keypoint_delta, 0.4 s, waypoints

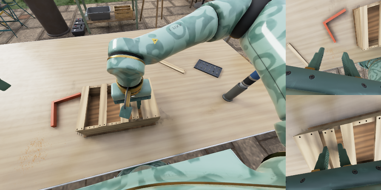R -34 352 179, 0 100 0, -99 0 -17, 23. L -389 210 175, 0 100 0, 95 0 -31, 46. Base. Head -12 57. Camera 456, 0 84 55, 100 0 0

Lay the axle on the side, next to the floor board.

R498507501491500498511500501 L501501500 B500499500
